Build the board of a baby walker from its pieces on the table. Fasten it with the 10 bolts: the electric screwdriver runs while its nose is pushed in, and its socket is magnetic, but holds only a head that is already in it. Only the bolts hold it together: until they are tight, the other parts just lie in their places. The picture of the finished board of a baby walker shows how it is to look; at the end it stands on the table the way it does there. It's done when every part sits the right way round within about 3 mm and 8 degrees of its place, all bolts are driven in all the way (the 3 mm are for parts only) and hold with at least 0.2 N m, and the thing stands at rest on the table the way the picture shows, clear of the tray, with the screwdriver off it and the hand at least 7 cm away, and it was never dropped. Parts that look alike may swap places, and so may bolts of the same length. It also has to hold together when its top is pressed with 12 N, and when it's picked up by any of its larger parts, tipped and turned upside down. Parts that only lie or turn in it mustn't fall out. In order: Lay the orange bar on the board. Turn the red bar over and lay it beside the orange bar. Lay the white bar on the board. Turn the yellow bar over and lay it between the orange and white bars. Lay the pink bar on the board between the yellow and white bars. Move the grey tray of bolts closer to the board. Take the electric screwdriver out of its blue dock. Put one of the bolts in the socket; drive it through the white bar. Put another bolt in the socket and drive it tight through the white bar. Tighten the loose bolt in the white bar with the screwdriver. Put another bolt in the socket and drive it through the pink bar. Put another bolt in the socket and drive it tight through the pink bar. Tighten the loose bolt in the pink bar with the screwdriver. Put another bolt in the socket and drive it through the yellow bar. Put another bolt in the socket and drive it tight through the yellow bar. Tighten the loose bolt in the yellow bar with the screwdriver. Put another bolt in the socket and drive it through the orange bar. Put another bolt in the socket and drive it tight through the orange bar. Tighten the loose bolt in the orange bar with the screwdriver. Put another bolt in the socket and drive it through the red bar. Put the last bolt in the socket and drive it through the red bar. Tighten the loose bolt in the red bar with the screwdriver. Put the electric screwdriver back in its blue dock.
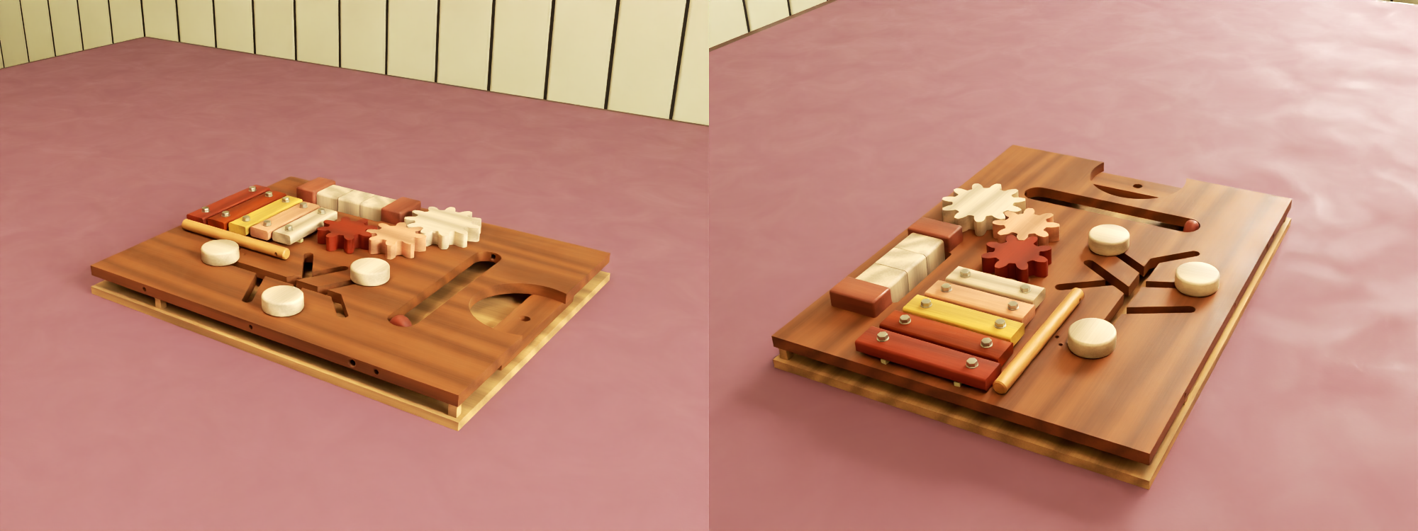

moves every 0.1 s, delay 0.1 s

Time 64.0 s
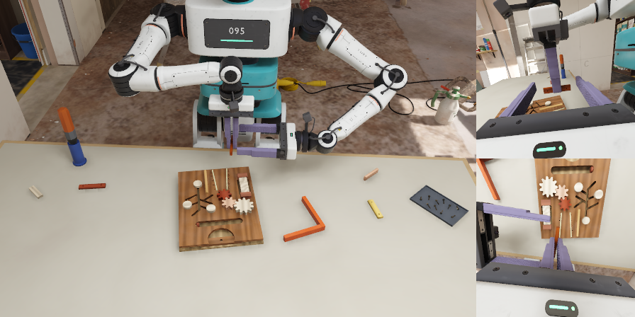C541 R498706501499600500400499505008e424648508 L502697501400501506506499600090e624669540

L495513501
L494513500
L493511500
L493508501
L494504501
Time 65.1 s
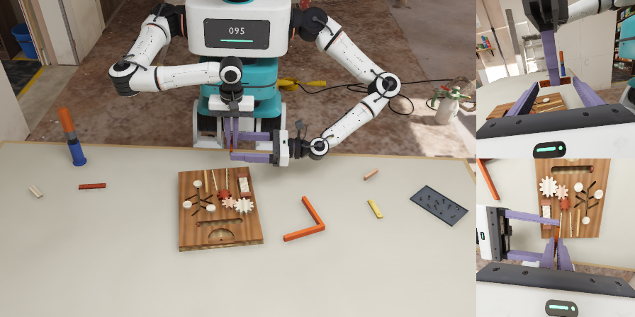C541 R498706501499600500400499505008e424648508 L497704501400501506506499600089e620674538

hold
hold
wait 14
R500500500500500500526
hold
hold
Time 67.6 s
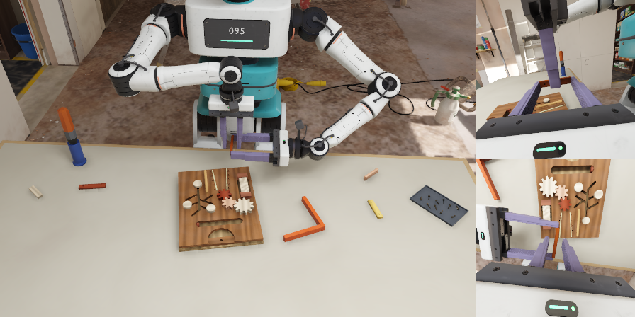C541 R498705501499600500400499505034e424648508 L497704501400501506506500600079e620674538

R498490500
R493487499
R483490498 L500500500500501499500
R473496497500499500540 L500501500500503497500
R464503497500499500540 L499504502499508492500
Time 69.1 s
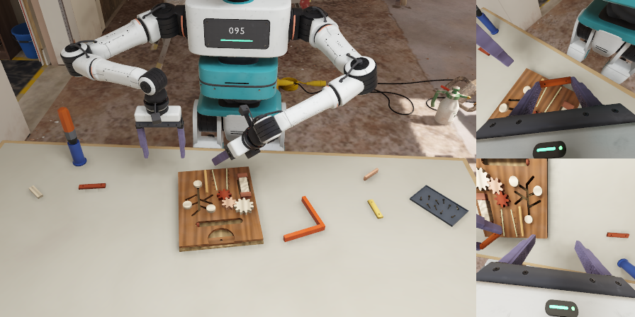C541 R440713496500600500400500499103e378648541 L491719505465583544579501561079e581639500

R454510496500499501500e482493529 L496515496475525485500
R453510496500499501500 L496515494475524488500
R453511495500498501500 L495515493475523491500
R453511496 L495514493479519494500
R452510496500499500500 L495513495484515496500
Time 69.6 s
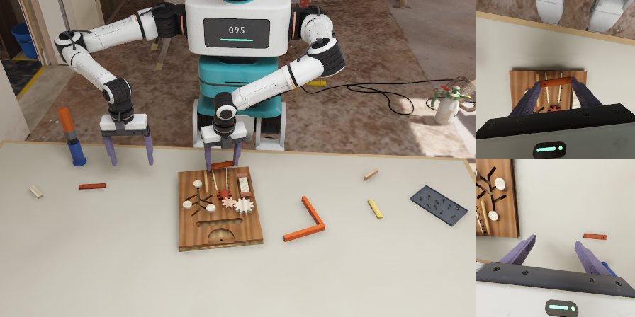C541 R414719494500600501400500496103e371646555 L489728501497600509598501521079e557625499

R452512496500499500500 L497510497490509498500
R453515495499498500500 L499506499495504499500
R456518495 L500503500
R460520494500499501500
R467521495500499501500
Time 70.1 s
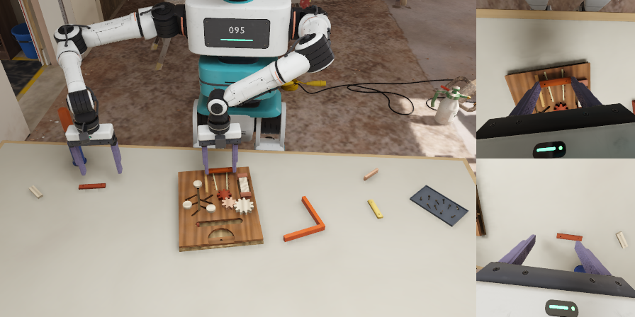C541 R389728491500600501400500493103e368646563 L488731501500600499599501512079e553624499

R476520497
R486516499
R495510499
R500505500 L500501500
hold
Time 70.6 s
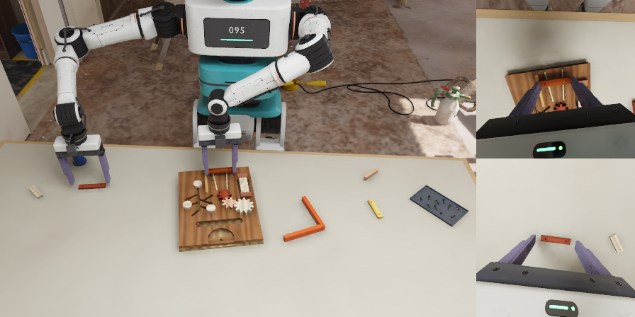C541 R382735490500600500400500493103e368647563 L488731501500600500599501512079e553624499

R500500500
hold
hold
R500500500500499500500
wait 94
R500501500 L499501500500500501500
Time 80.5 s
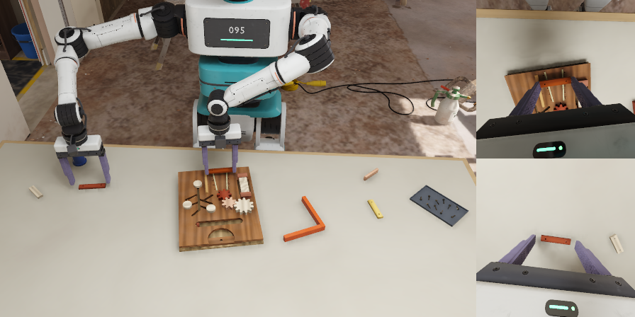C541 R382735491500600500400500492103e368647563 L488731501500600500599501512079e553624499

R499504501 L499502499500500502500
R499507501 L500504498500500503500
R499509501500499500491 L500506498500500503500
R500509501 L500507499499500502500
R500508501 L500505500
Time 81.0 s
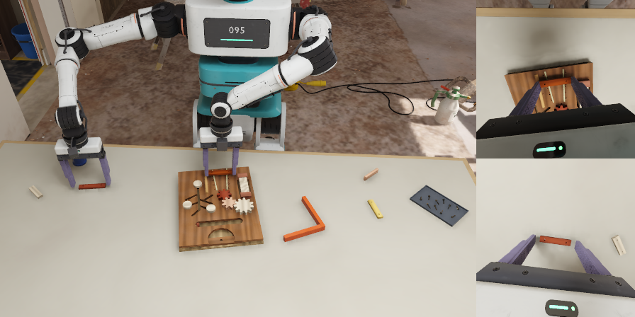C541 R382739491500600500400500491103e369648562 L488734500495600499599505512079e555626499

R500506500 L500503501
R500503500 L500502500500500500514
L500501500500500500505
hold
hold
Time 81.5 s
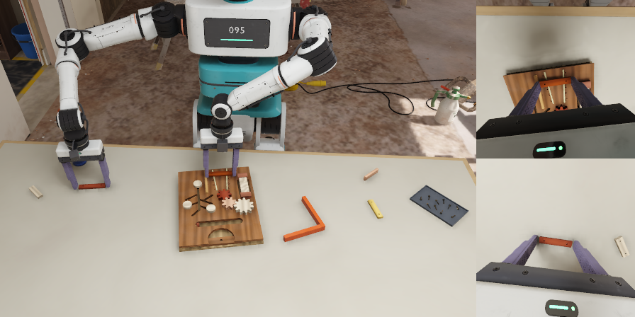C541 R382741491500600500400500491094e369649562 L488734500495600499599505512087e555626499

R500500500500500500487
hold
hold
hold
hold
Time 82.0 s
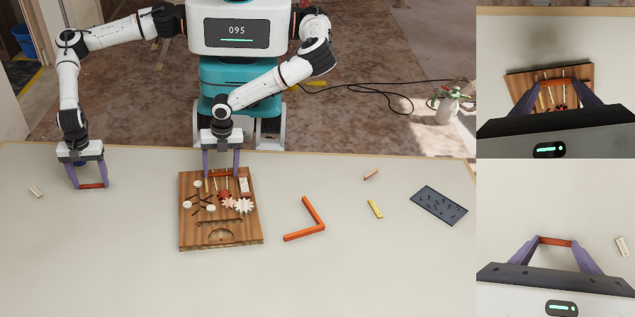C541 R382741491500600500400500491085e369649562 L488734500495600499599505512084e555626499

hold
R500500500500500500496
L500498500
L500496500
R500498500 L501493501502499500500
R501495500 L502490502505497500500
R504487499499496500500 L503486503510491501500
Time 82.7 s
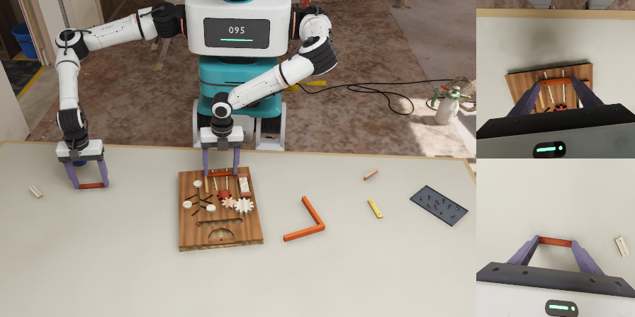C541 R382740491500600500400500491085e369649562 L488731501495600502599505515084e556625499

R508480498497492500500 L505484505516486502515
R517476495495485499500 L507484506523481505500
R528475491493479497500 L508484506527477508500
R538478489491475495500 L508483506527475512500
R545483490489473494500 L507482506526474515500
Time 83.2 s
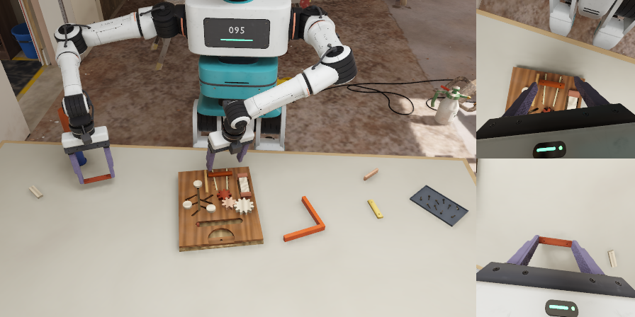C541 R394728487505599489408500460085e367645566 L491722503476589538586502551099e575635499

R549488493487474492500 L507482504524474518500e556527515
R552490495486475489500e498495508 L507484502522474520500
R554490498486475487500 L507484502520475523500
R555489500487477485500 L507484501517475525500
R556491503488478483500 L509485499515474526500
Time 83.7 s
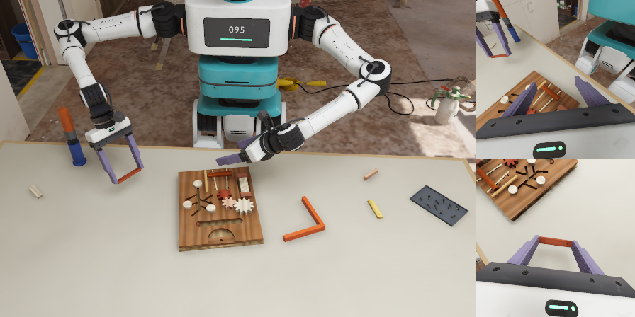C541 R423721486533591474437500422085e367644569 L495712504426551543551501586099e606652512

R555489504488479482500 L510484497513474527500
R555488507489481481500 L511486496509476527500
R554488509491482479500 L510487496506478525500
R554488510492484477500 L508490496504483519500
R554489511493485477500 L505493497502489513500
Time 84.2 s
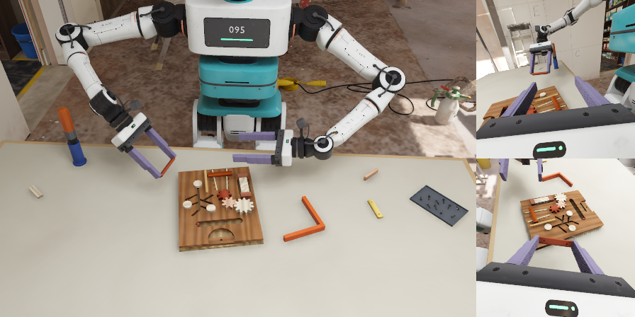C541 R454714490572565477468501405085e368649568 L502705502401507510510500599099e622669537

R552489513493487476500e507522487 L502496499501495507500
R550488515494488475500
R548486515495490475500
R548486517496492474500 L500500500500500500500
R545487515497494476500
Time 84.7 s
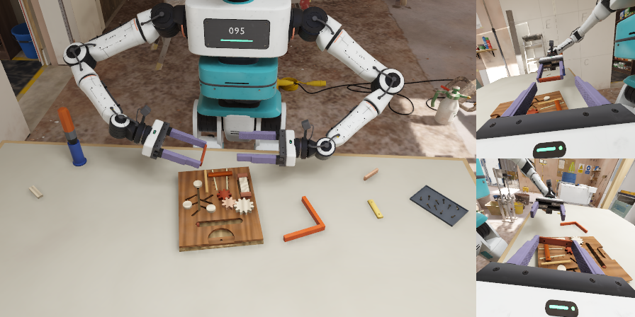C541 R481707498597523490489500401085e374665561 L502704501400501506506499600099e623671540

R541488513498496480500
R534492509499498486500
R526495505499499492500
R517497501
R509498500500500499500
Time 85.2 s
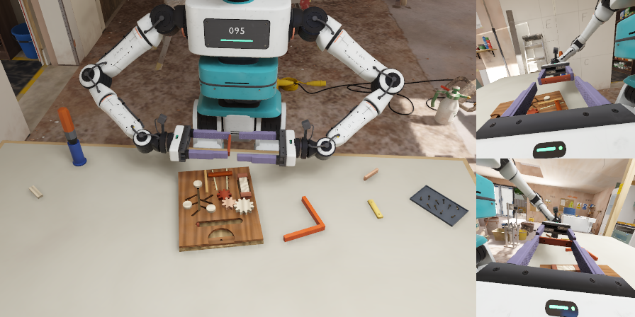C541 R497703502600500494494500400085e382679559 L502704501400501506506499600099e623671540

R504499500
hold
hold
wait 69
L499500500500500500495
L498500500
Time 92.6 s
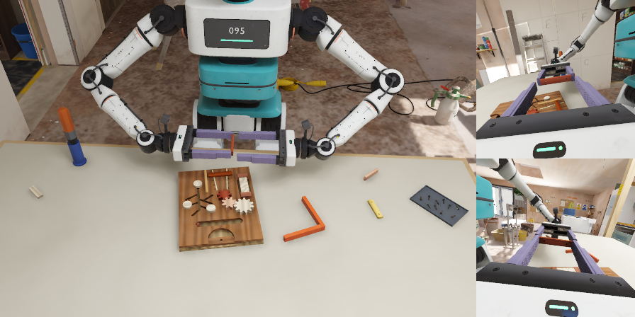C541 R498703502600500494494500400085e383680558 L502704501400501506506499600099e623672540

L497500501501500500500
L495499501
L493498501
L493498501
L493498501501500500500
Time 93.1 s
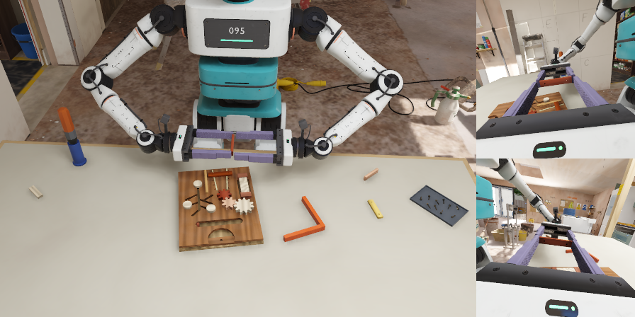C541 R498703502600500494494500400085e383680558 L499703502400500506506498600094e622672539

L495499501
L498500500
hold
L500500500500500500487
hold
hold
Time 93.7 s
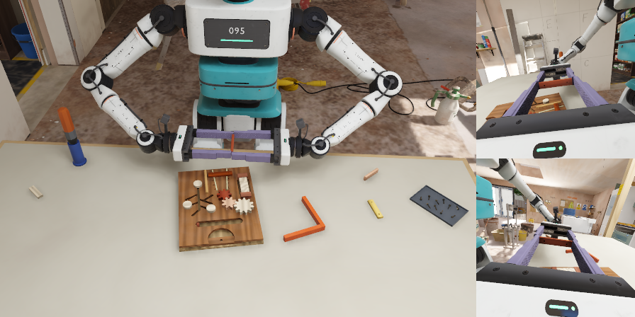C541 R498703502600500494494500400085e383680558 L498703502400500506506498600094e621673538

hold
hold
L500500500500500500496
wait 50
R500500499500500500515
hold
hold
R500500500
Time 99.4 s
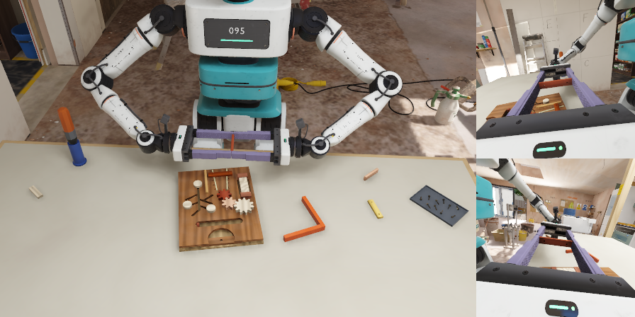C541 R498703502600500494494500400091e383680558 L498703502400500505505498600085e621673538

hold
hold
hold
R497500500
R494501500
R486502499500500502500 L500501500499501499500
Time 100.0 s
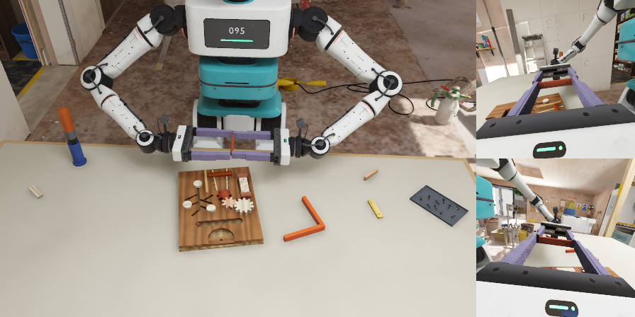C541 R497703502600500494494500400100e382679559 L498703502400500506506498600085e621673538

R478504498500500505500 L501502501499503497500e500492493
R469505496500500510500 L499504503498507492500
R461507493501500515480 L496507504497512487500
R455509489502501519500 L493511506495518481500
R451512488502502523500 L491515508493522476500
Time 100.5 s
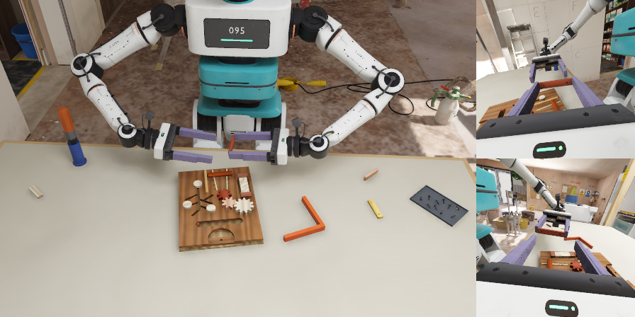C541 R479706499597522493493500400092e374666562 L496706504405519523524500597085e618664528

R448511487502503524500 L491516508490524473500
R446510485502504524500 L491516508487525473500e458457452
R445509484503505523500e492473505 L492515506484525474500
R445509484503506522500 L493514503482525476500
R445509486504508521500 L494513501480524478500
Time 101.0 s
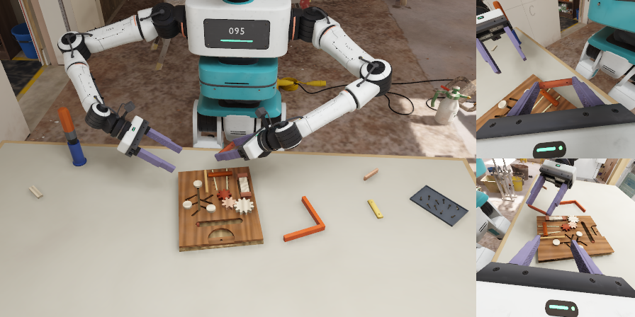C541 R450712491578562487484500401080e368650565 L491715508444567548566501575085e594643504

R445511489505510521500 L494514500479524480500
R446511489505512520500 L494515499477524482500
R448510489505514518500 L495515497475525485500
R448509491506516517500 L495515496474524488500
R446508493507518516500 L495514496475523490500
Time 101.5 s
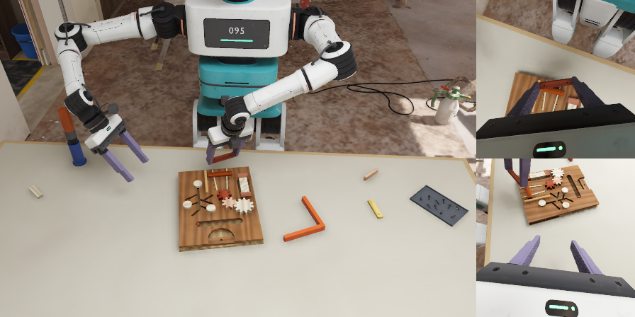C541 R421718485547586480461501408080e367645569 L488724507488596525593502537085e564626499

R445507494508520515500 L495513497479520493500
R445506495508522513500 L495513497484515496500e468485506
R446506495508525511500 L497511498490509498500
R446506496509527510500 L499508499495504499500
R446507496510530508500 L500505500
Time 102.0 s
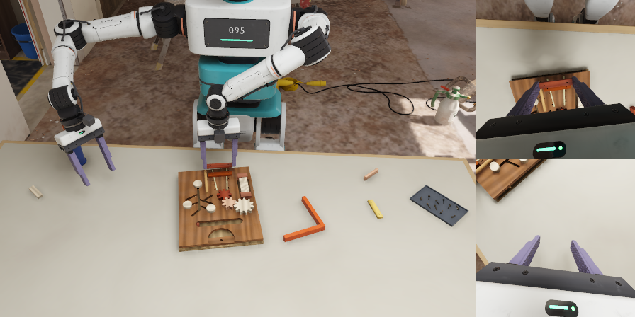C541 R390722482517597482425501434080e367644568 L487730506500600500599500513085e549620501

R445507497510533507500
R445506499509535505500 L500500501500500500500
R446505502508537504500e503500487
R448504504507540503500 L500500500
R451504504507542501500
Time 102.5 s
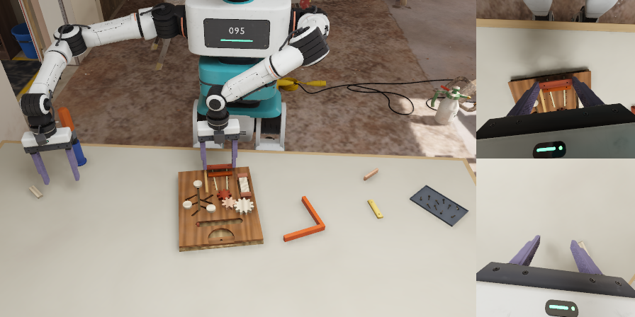C541 R359725482501600493400501498080e368645561 L487731506500600500599500513085e549620501

R455509503505542500500
R460515501504542500500
R468518500502536500500
R477518499501527500500
R486515500500517501500
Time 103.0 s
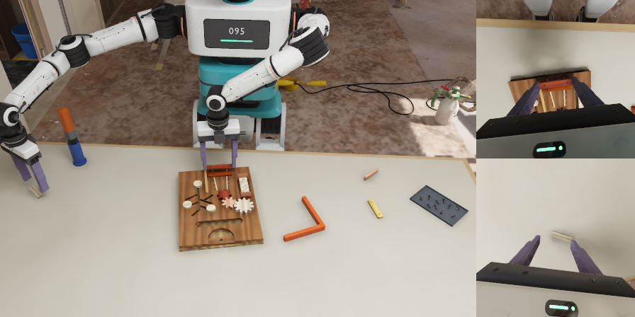C541 R339733483501600501422500563080e374650549 L487731506500600500599500513085e549620501

R493510500500508501500
R497505500
hold
hold
hold
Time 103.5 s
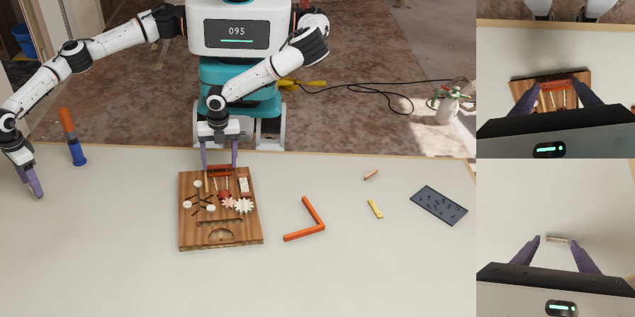C541 R337735483500600501427500568080e375651547 L487731506500600500599500513085e549620501

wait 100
R500502501 L500501500500500501500
R500504501 L500503500
R499506502 L500505501500500502500
R499508502500500500491 L500506501499500503500
R499509501 L500506500
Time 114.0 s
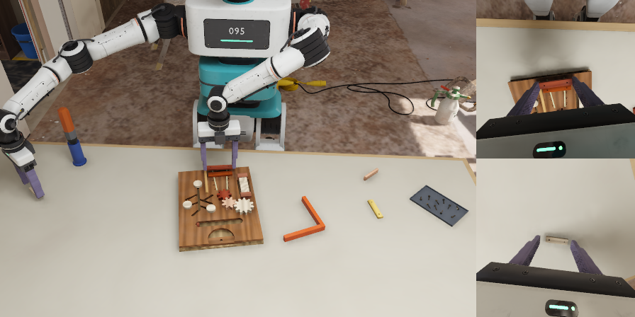C541 R337737484500600501427500568080e375652548 L487732506497600500599503513085e550621501

R499508500 L501505499
R499506500 L500503499
R500504500 L500502499500500500514
L500501500500500500505
hold
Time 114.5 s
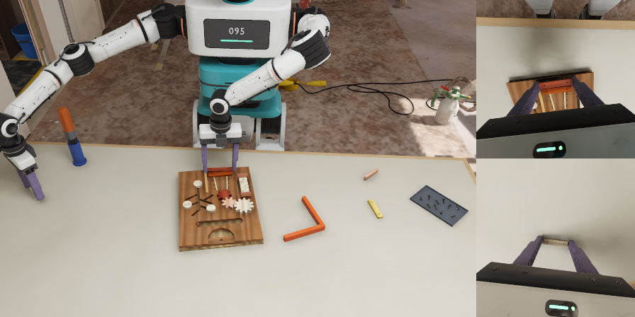C541 R337741484500600500427500568071e376654547 L487734506496600499599504513085e550622500

hold
hold
hold
R500500500500500500487
L500500500
hold
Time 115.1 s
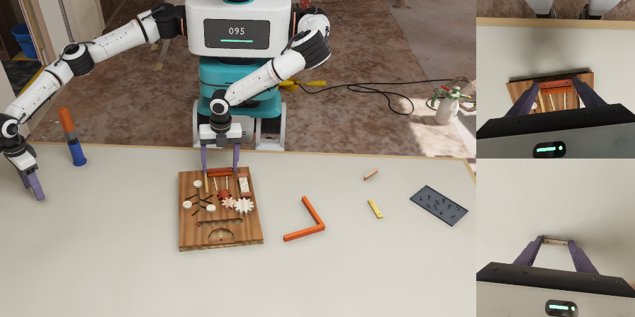C541 R337741484500600501427500568071e376654547 L487734506496600499599504513090e550622500

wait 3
R500500500500500500496
L500499500
L500497500
R500497500 L503492499500499500500
R500493501 L506487498500498500500
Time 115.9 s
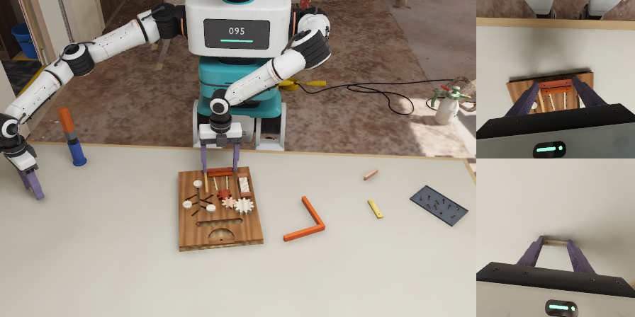C541 R337741484500600501427500568062e376654547 L487733506496600499599504513090e551621500

R505487500500499500500 L516484496501494499500
R512483500500498500500 L527483494501489498505
R523480499500496500500 L538486490501485497500
R533479500500494500500 L547492487501483498500e536485504
R543484500500492499500 L550497486500482499500
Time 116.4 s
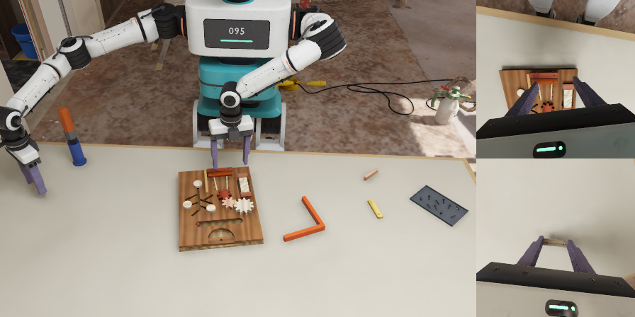C541 R344732484499600500424499565062e371648555 L501725502499600500595501532090e566613502

R549491499500492499500 L549499486500481499505e543497506
R551496499501492499500 L548501486501481499505e552512506
R551497500501492499500 L549502485500481499497e556519510
R552498502500491499500 L550502484500481500500e555520515
R552499503500491499500 L550502484500481500500e551520518
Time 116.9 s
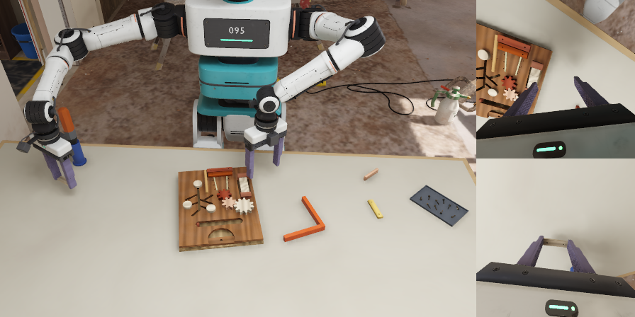C541 R371728483499600500415499552062e369647559 L528725494499600500578501563095e594618507

R552499502501492499500 L549503484500481499507e546519521
R552500501501492499500 L549503483500481499500
R551499501500492499500 L549502484500481499500e536514525
R550497501500492499500 L550501485499481499500
R552498501500491500500 L550503486500481499500
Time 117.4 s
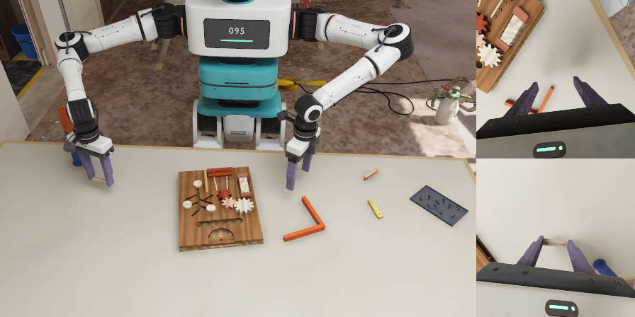C541 R399727484499600500408499538062e372649553 L555726484499600500550501587092e616627520

R552498499500491500500 L549503484500481499500
R551499499500492499500e513504475 L549503484500481500500
R552499499500492499500 L549503485500481500500
R554497499500492500500 L549503486500481499500
R554494498501492500500 L549502487500482499500
